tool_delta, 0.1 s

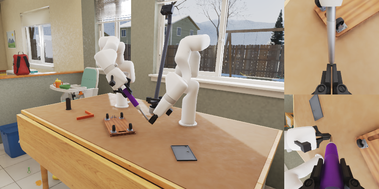R -84 239 1146, 60 78 -17, -75 63 20, 31. L 71 391 1108, -55 82 14, 25 0 97, 2. Camera 500, 0 21 98, 100 -2 0

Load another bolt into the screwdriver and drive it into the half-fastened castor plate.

R500500500500500500469 L503500499500500500498
